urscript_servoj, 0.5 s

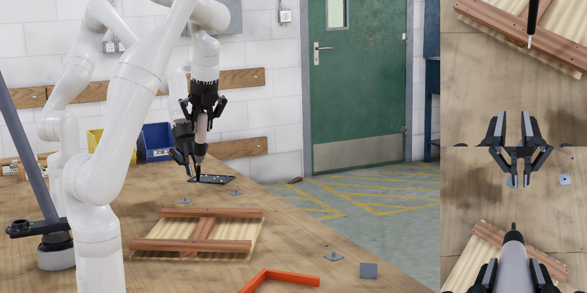R joints 21 32 -37 77 6 60 35, 425 116 287, 0 36 -93, 100 -3 -2, 32. L joints -52 44 -48 112 -2 42 102, 444 297 116, 1 -55 -84, -100 -1 -1, 16. Camera -75 -1509 584, 31 93 -21, 94 -33 -5
servoj([0.3648, 0.5606, -0.6421, 1.3464, 0.1032, 1.0414, 0.6172]) # right
rq_move(159) # right
servoj([-0.8989, 0.7697, -0.8410, 1.9566, -0.0300, 0.7244, 1.7839]) # left
rq_move(208) # left

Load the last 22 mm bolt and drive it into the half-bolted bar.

servoj([0.6442, 0.7040, -0.4482, 0.9472, 0.2584, 1.5063, 0.7982]) # right
rq_move(188) # right
servoj([-0.4742, 0.7285, -0.5542, 1.6614, 0.1900, 0.8410, 1.4872]) # left
rq_move(189) # left
